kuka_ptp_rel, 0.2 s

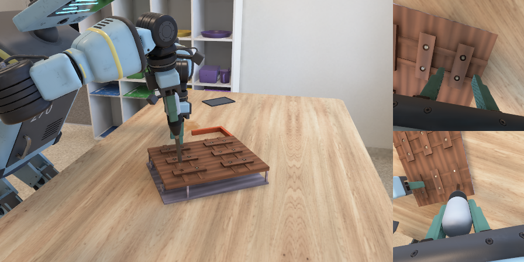R joints 133 32 -80 86 -79 96 -154, 571 -137 1010, 6 18 -98, 52 -85 -12, 36. L joints 127 21 -95 93 -84 81 -73, 524 41 861, 0 -10 -99, -59 81 -9, 50. Torso joints 329. Base. Camera 837 -894 1286, -24 90 -38, 97 25 -1

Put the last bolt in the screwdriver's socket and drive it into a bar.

R: PTP_REL {A1 0.00, A2 0.05, A3 0.01, A4 0.06, A5 0.01, A6 0.00, A7 0.01}
R: GRIP(0.0)
L: PTP_REL {A1 -3.25, A2 7.51, A3 4.68, A4 2.05, A5 3.80, A6 -5.64, A7 0.77}
